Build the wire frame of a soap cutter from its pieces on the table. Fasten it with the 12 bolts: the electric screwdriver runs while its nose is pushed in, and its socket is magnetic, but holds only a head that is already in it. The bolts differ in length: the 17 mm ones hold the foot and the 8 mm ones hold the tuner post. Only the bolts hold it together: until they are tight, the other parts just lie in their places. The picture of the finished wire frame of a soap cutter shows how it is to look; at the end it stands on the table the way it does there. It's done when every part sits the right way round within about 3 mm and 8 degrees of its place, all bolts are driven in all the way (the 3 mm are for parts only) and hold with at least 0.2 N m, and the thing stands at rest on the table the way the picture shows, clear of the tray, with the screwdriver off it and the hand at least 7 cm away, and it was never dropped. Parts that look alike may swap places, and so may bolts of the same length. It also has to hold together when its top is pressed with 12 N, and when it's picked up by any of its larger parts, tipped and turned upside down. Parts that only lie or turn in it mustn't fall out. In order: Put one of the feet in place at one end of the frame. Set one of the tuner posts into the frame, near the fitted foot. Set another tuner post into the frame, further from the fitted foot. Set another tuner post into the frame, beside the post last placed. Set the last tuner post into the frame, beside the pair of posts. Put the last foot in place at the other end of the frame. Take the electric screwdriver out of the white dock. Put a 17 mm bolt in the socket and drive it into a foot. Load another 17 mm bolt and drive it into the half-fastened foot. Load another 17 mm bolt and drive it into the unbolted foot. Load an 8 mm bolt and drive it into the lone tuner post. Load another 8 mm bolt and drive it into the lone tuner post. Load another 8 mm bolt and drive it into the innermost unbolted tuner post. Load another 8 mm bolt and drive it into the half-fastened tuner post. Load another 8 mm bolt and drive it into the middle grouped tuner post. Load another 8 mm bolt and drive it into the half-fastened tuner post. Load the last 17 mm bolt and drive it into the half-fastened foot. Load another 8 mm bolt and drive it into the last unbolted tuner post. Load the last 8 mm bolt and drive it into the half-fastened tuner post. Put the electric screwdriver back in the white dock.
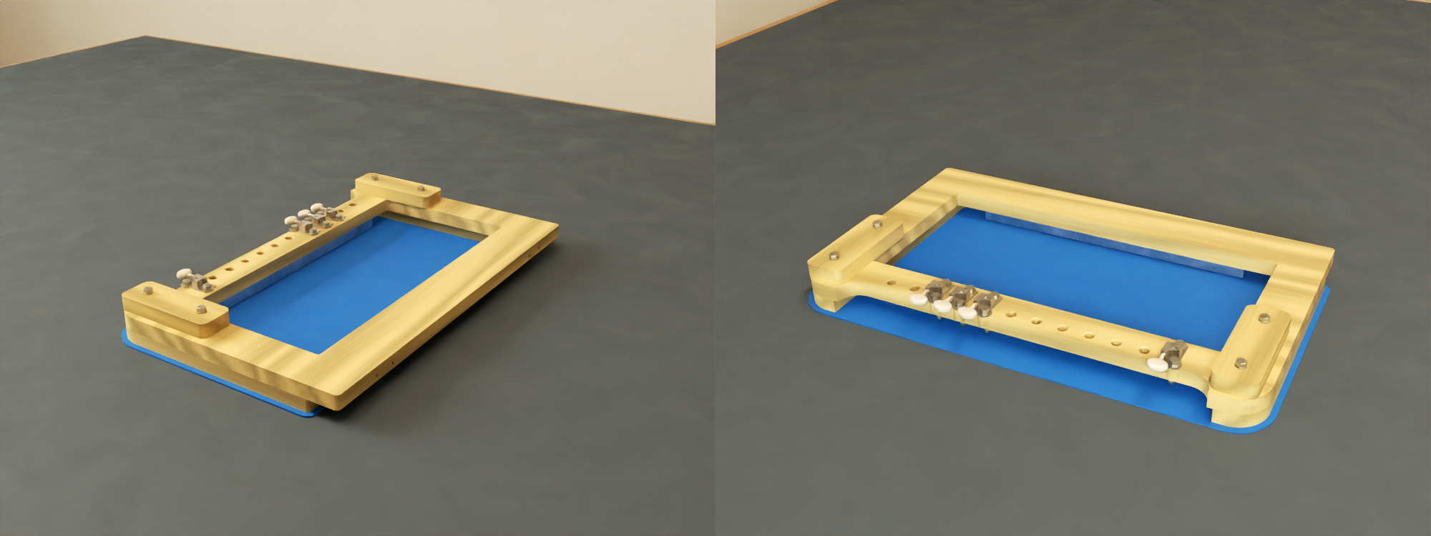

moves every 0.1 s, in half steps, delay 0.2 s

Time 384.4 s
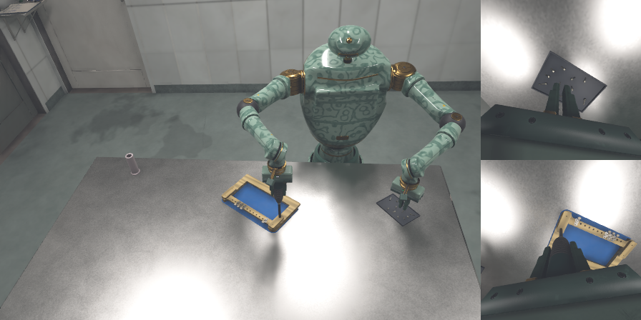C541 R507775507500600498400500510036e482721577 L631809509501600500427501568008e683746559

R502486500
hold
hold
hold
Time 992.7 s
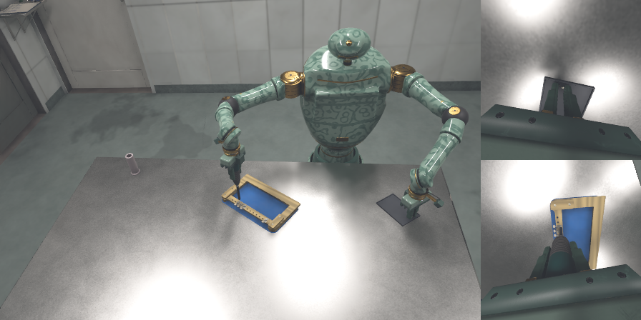C541 R464772534500600500553500585036e459734605 L638817504501600500413501451011e681736556

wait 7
L499500504
L497498508
L496498511
L496498513
L494498513
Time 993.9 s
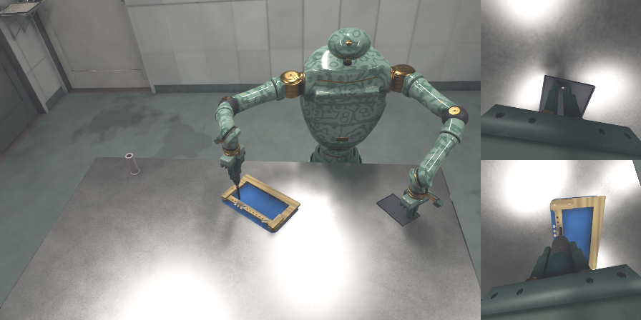C541 R464772534500600500553500585036e459734605 L638817505501600500413501451011e681736556

L494496511500500500497
L497496508
L502498500
L502500498
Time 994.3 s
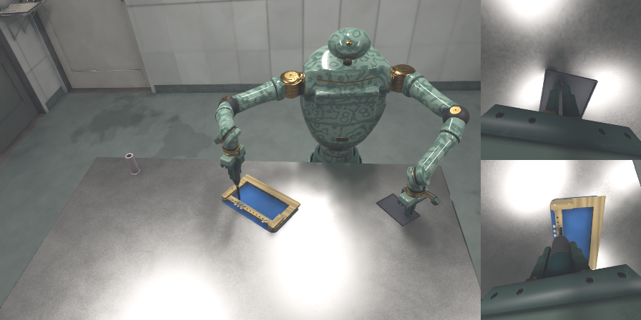C541 R464772534500600500553500585036e459734605 L637817507501600500413501451005e682735556

hold
L500498502500500500507
hold
hold
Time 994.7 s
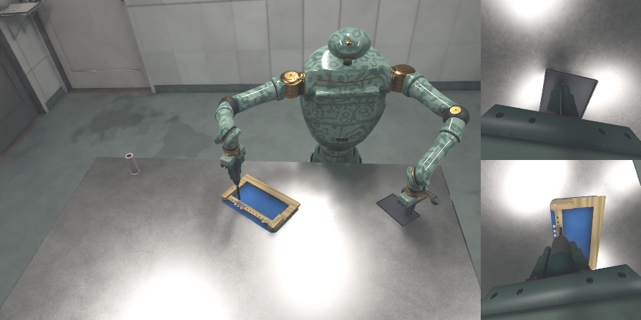C541 R464772534500600500553500585036e459734605 L637817507502600500413501451005e682735556

hold
L500500500500500500514
L500500500500500500513
hold
hold
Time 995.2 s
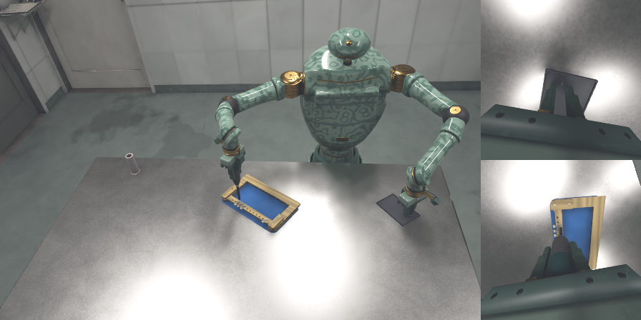C541 R464772534500600500553500584036e459734605 L637817507502600500413501451019e682735556

hold
L502496502
L502492502
L502488500
L503482496
L506474489
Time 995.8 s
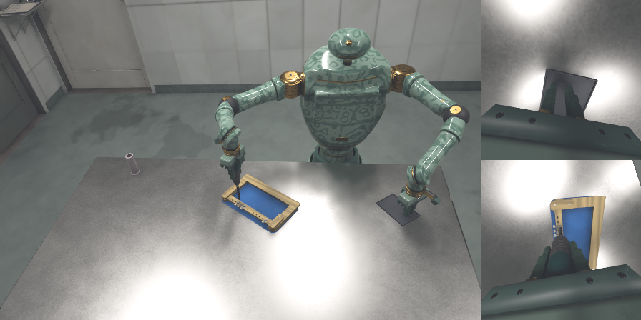C541 R464772534500600500553500585036e459734605 L637816507502600500413501451018e682735556

L509472483
L511474482
L511478484
L508486489
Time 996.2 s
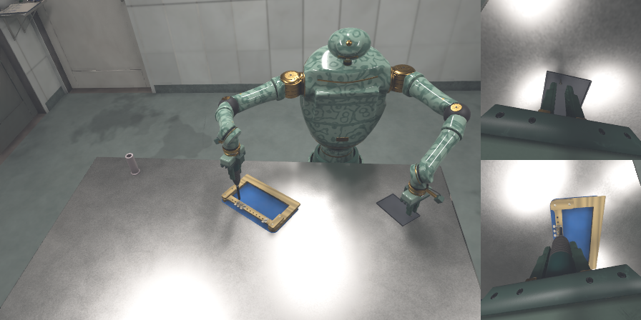C541 R464772534500600500553500585036e459734605 L638811504501600500413501451018e682733556

L505492495
hold
L502498500
hold
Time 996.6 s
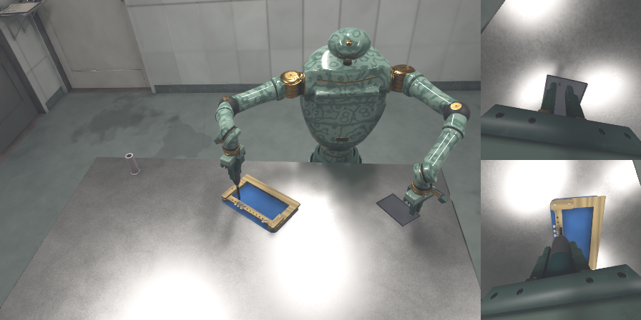C541 R464772534500600500553500585036e459734605 L639809502501600500413501451018e682731556

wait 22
L500500502500500500493
L499504504500496500500
L499508506500492502500
L499512508500486502500
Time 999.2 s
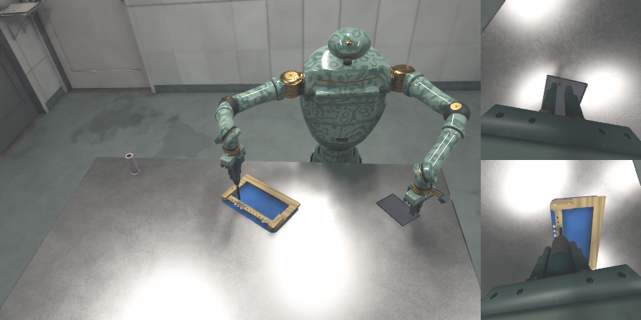C541 R464772534500600500553500585036e459734605 L639809502502600500413502451011e682731556

L499518508500480500500
L496520510500478500500
L494520509498480500500
L497518508498486500500
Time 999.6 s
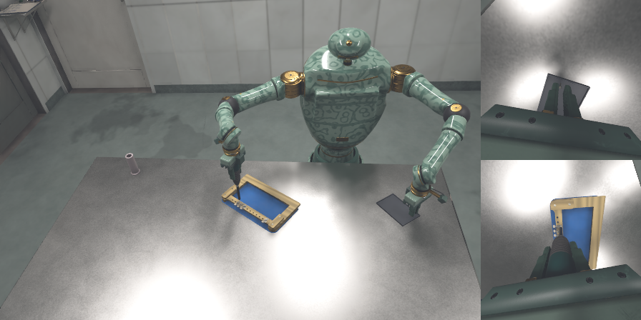C541 R464772534500600500553500585036e459734605 L639813503501600500420501441011e682733556

L499514506500492500500
L500510502
L500508500
L500506500
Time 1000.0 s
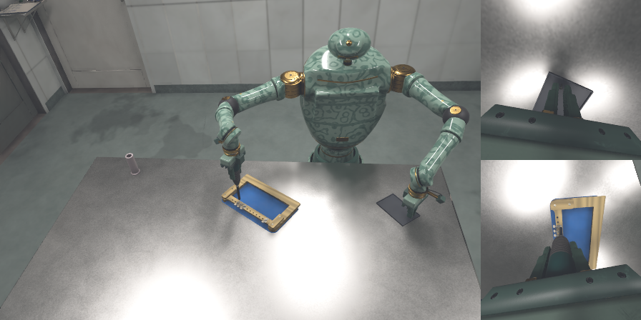C541 R464772534500600500553500585036e459734605 L638816504501600500425501433011e682735556

L500504502
hold
hold
hold
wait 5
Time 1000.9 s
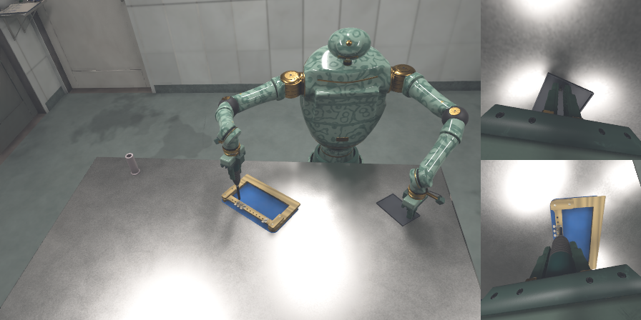C541 R464772534500600500553500585036e459734605 L638817504501600500425501433011e682736556

L500502500500500500497
hold
L502502500500500500497
hold
hold
L502502502500500500497
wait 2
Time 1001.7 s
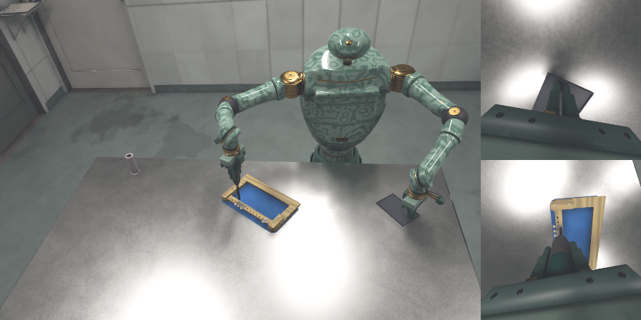C541 R464772534500600500553500584036e459734605 L638817504501600500425501433007e681736556

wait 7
L499500504
L499500506
L496500510
L496500511
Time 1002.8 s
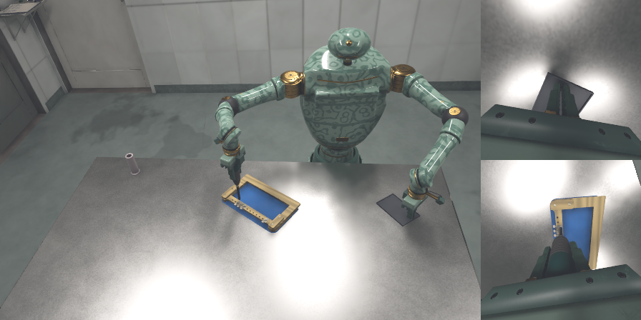C541 R464772534500600500553500585036e459734605 L638817504501600500425501433006e682736556

L496498513
L496498513
L496498510
hold
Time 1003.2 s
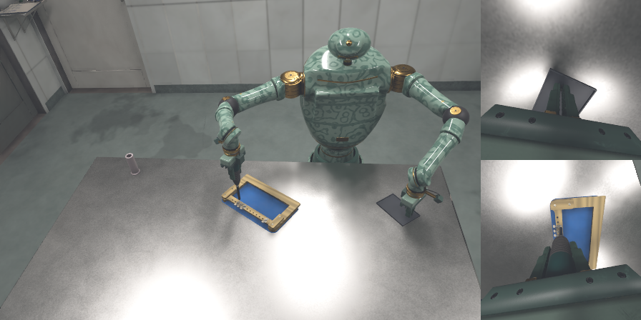C541 R464772534500600500553500585036e459734605 L637817507501600500425501433006e682736556

hold
L500498502500500500505
hold
hold
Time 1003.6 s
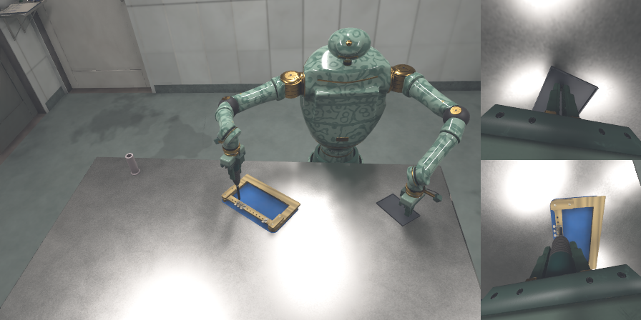C541 R464772534500600500553500585036e459734605 L637817507501600500425501433006e683736556

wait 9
L504498499
L507498497
L507498495
L507500493
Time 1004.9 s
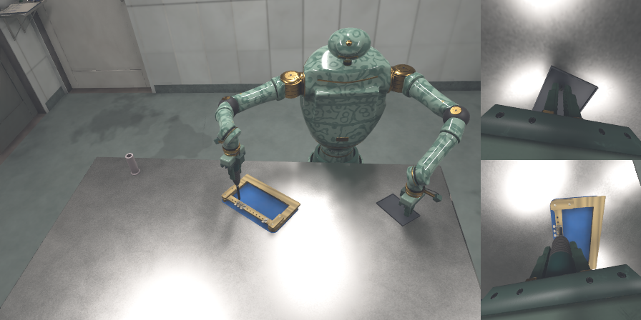C541 R464772534500600500553500585036e459734605 L637817507501600500425501433011e683736556

L509500493
L509500495
L505498497
hold
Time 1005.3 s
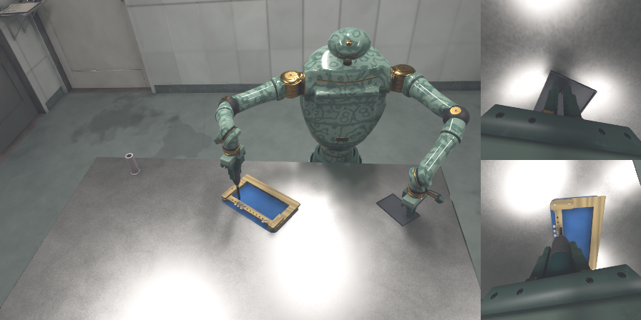C541 R464772534500600500553500585036e459734605 L638817506501600500425501433011e683736556

hold
hold
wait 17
L500500500500502500500
L500500500500504500500
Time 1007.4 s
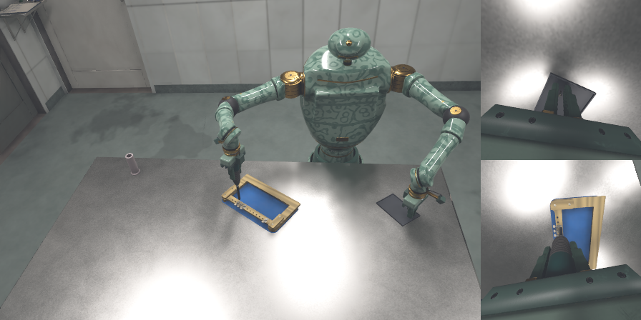C541 R464772534500600500553500585036e459734605 L639817505501600500425501433011e683736556

L500500500500504500500
L500500500
L500500498500502500500
hold
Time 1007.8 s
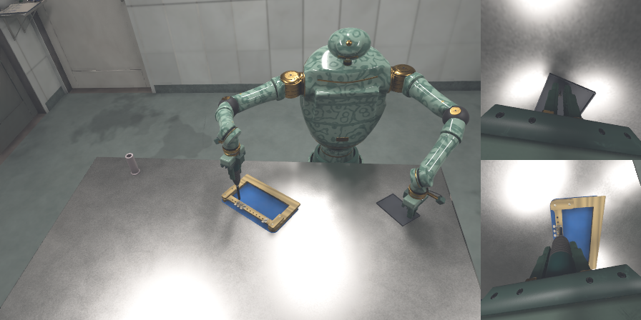C541 R464772534500600500553500585036e459734605 L639817505501600500424501435011e682736556

hold
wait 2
L500502500498500500497
hold
L500502502500500500497
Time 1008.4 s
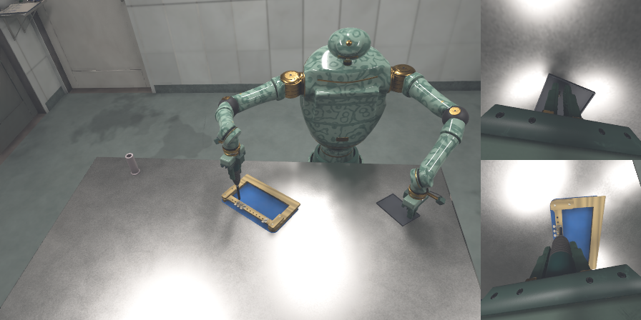C541 R464772534500600500553500585036e459734605 L639817505501600500423501436011e682736556

hold
L502500502
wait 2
L502502502500500500504
L502502502500500500504
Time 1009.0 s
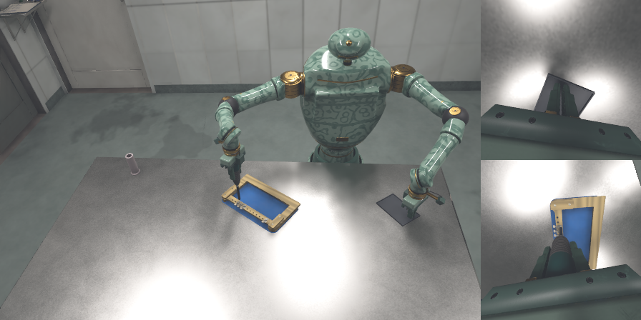C541 R464772534500600500553500584036e459734605 L638817504501600500423501436006e682736556

hold
hold
hold
hold
L500500500500500500503
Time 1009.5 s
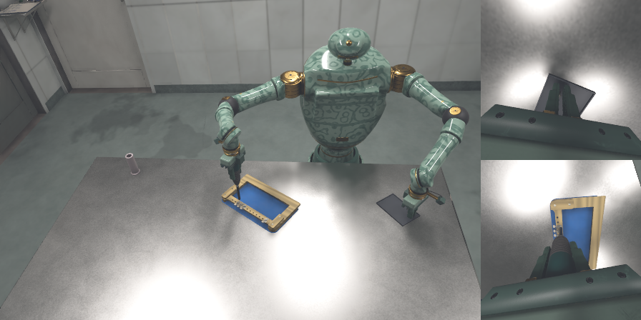C541 R464772534500600500553500585036e459734605 L639817505501600500423501436009e682736556

L500500500500500500503
L498502500500500500496
hold
L500500502500500500497
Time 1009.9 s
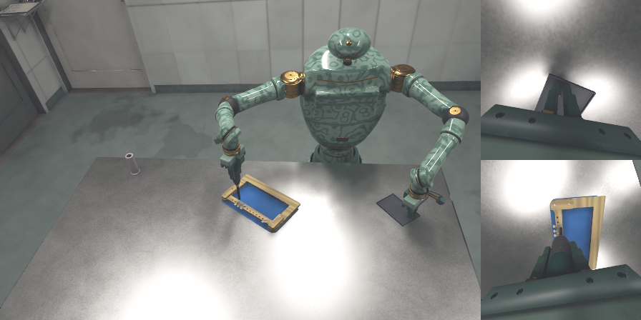C541 R464772534500600500553500585036e459734605 L639817505501600500423501436005e682736556

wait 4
L502500500500500500504
hold
hold
hold
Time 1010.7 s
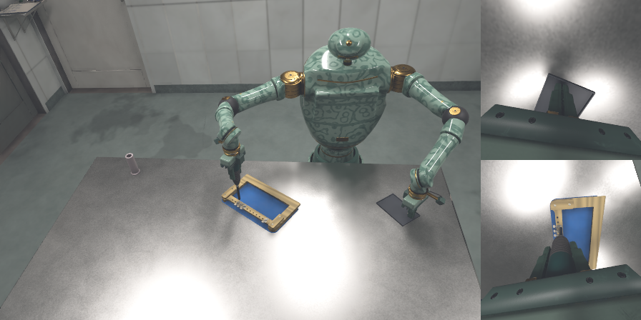C541 R464772534500600500553500584036e459734605 L639817505501600501423501436002e682736556

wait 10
L500500502
R502492502 L500498502
R502488502 L500492502
R500482500 L500484502
R502476500 L497478504500500502500
R508474501500500498500 L489472506502498502500
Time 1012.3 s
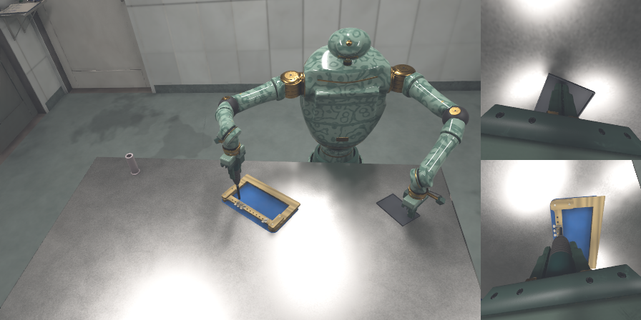C541 R464771534500600500553500585036e459734605 L639817505501600501423501436002e682736556

R521472506499500494500 L475470514503494505500
R539476511498502489500e497490508 L457470525507490509500
R560480514495502483500 L439472536510486514500
R582484518494502475500 L420474543511484516500
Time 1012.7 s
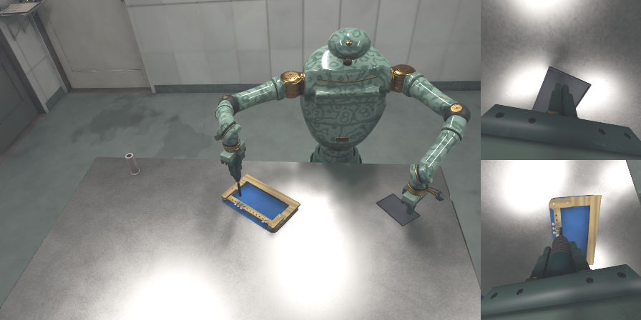C541 R466767534502600500553499585036e460732604 L636812506499600501425500434002e682733556

R598488523495502469500 L406478551515480519500
R609488527496504467500 L401476554517478519500
R617490528496504467500 L401476558517478519500
R619490530496502465500 L400478560519480519500
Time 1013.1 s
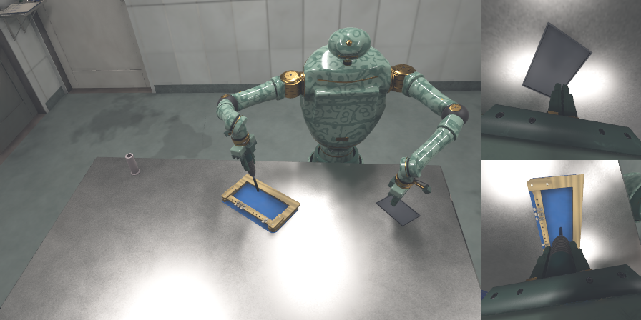C541 R482764538518598496554493584036e458734607 L619806514487599509434498425002e680733555

R617490530494502464500 L401480558519480519500
R617488526494504464500 L401478554519478517500
R611488525496504465500 L401478556521480518500
R602492523497502469500 L399478556521480518500
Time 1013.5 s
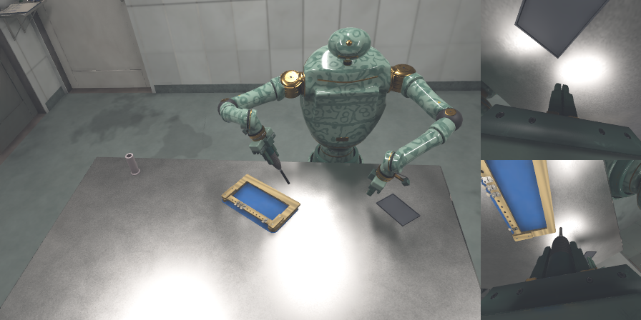C541 R507762543542591492553483583036e458740610 L598802526472594519446501416002e674737553

R586498521496500473500 L406480553522482516500
R566502515497500479500 L419482547520484514500
R549504510498502487500 L435484538516488511500
R532508505499502494500 L453488526511492508500
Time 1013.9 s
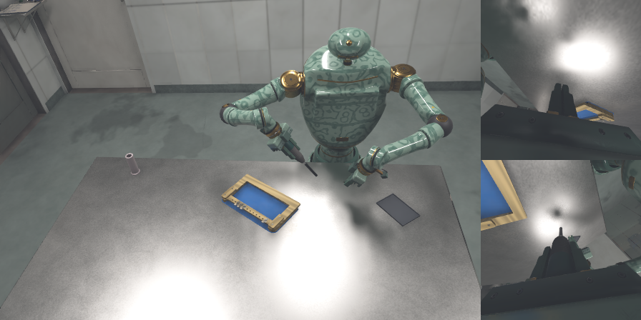C541 R529761548560579489550474582036e459747610 L576797538458586528459509409002e666742552

R518508501 L471494513505494505500
R508504501 L487498506
R504500501
L502496500
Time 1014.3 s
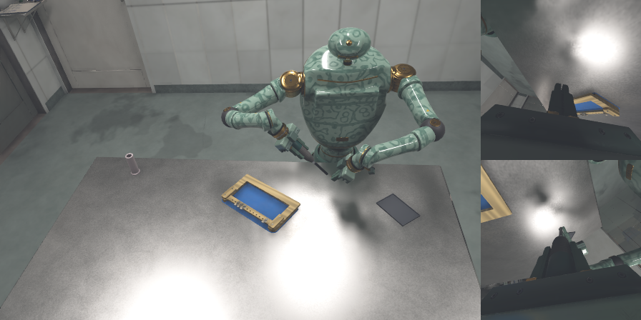C541 R537763549565575488549471582036e460751609 L565795544451581532465515408002e660746552

R500498502
hold
hold
hold
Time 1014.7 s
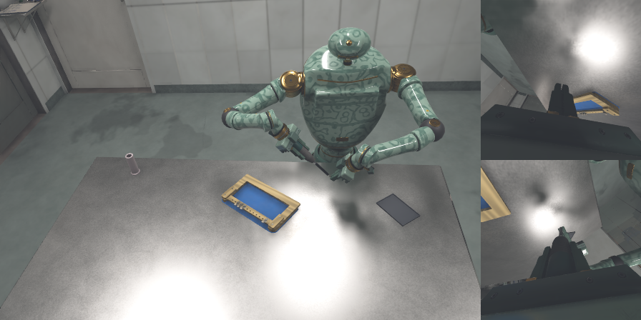C541 R537764549565575488549471582036e460751608 L565795544451581532465515407002e660746552

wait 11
R502498500
R506502501
R508504499
R508504499
R506502501
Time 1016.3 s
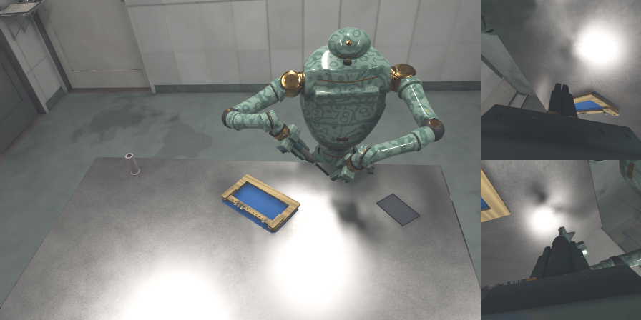C541 R538765549565575488549471582036e461751608 L565795544451581532465515408002e660746552

R504500503
L500498502
R502498500
R502500500500498498500
hold
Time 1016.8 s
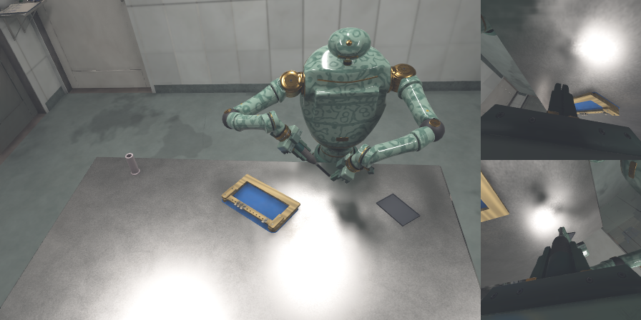C541 R539765549565575487549471582036e461752608 L565795544451581532465515407002e660746552

R502498502
hold
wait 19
R504498501491490503500
R505498497481478503500
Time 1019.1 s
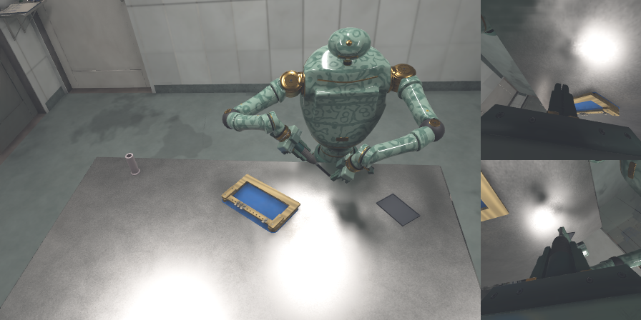C541 R539765549565575488549471582036e461752608 L565795544451581532465515408002e660746552

R503498496475472504500
R500498500473470504500 L500498502502500502500
R500498502473470505500
R502498500475472506500
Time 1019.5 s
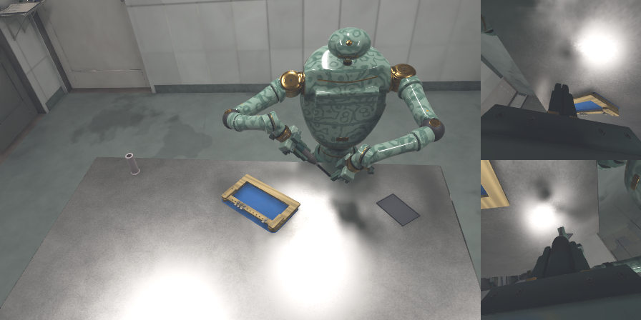C541 R539765548565575488538482591036e461752607 L565795543451581532465515407002e660746552

R502498498475472504500
R502498500475472504500 L500498502
R502498502475472506500
R504498503475472506500
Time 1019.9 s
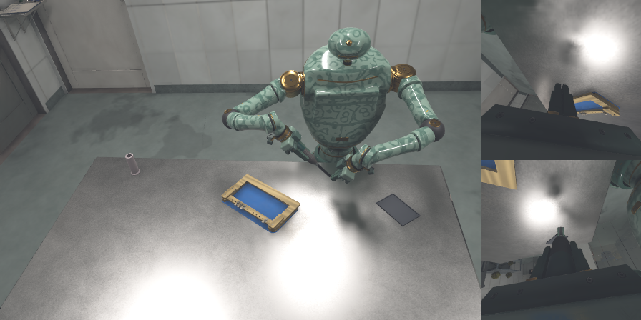C541 R539765548565575488517501599036e461752607 L565795544450581532465515408002e660746552

R502498502473472504500 L500496502500500500500
R500500502473472504500
R500500502475472504500
R500500500475472506500
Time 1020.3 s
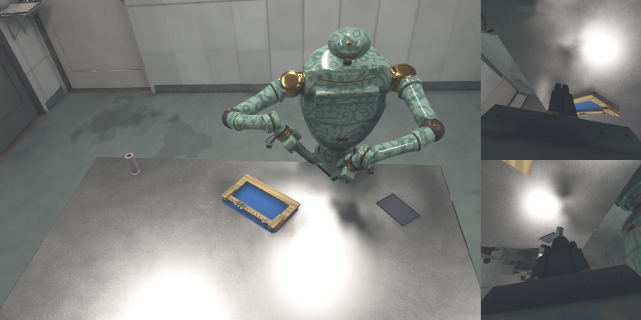C541 R539765548565575488495520598036e461751607 L565795544451581532465515408002e660746552

R502498498475472506500
R502498498475472506500
R502498500475472506500
R502498500473472504500
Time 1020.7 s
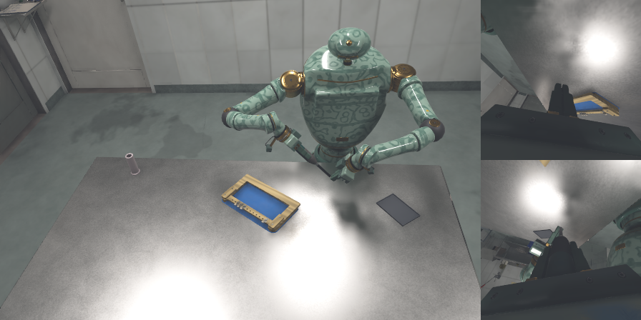C541 R539765548565575488473537589036e461750607 L565795544451581532465515407002e660746552

R502498502473472504500
R502498502473472504500
R502500502475472506500
R502500500475472506500
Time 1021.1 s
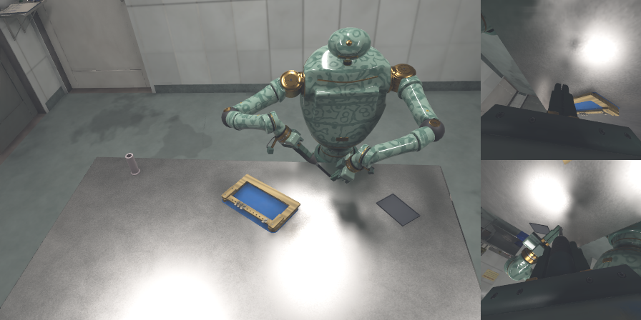C541 R539765548565575488454552572036e460750608 L565795544451581532465515408002e660746552

R500500500475472504500
R500498500475474504500
R502498500483484503500
hold
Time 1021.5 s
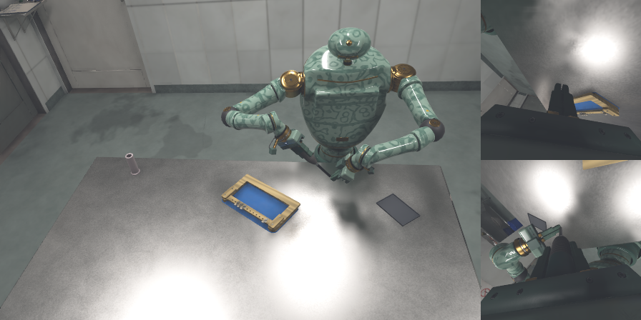C541 R539765548565575488439561550036e460749608 L565795544451581532465515408002e660746552

hold
hold
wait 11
L500500502500500500514
L500500502500500500513
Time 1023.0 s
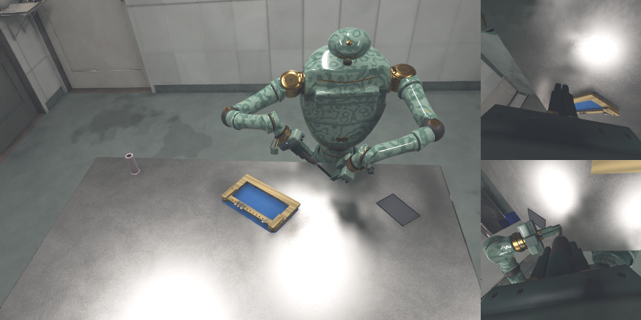C541 R540765548565575487434563541036e460749608 L565795544451581532465515408002e660746552

hold
hold
R499496504
R497496504 L502498500
R495492503 L504494499
